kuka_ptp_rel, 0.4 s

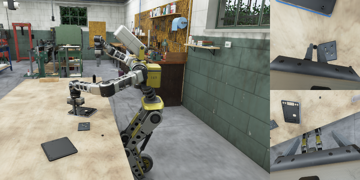R joints 109 37 -72 102 -67 115 -107, 377 -143 1118, 0 0 -100, 0 -100 0, 110. L joints 76 46 -82 87 81 -87 -69, 495 249 830, 0 -1 -100, -94 33 0, 15. Torso joints 357. Base. Camera 171 1607 1395, -6 -96 -28, -100 6 2

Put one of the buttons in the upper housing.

L: PTP_REL {A1 1.34, A2 -16.92, A3 0.21, A4 -15.35, A5 -1.62, A6 -1.43, A7 0.97}
L: GRIP(9.2)
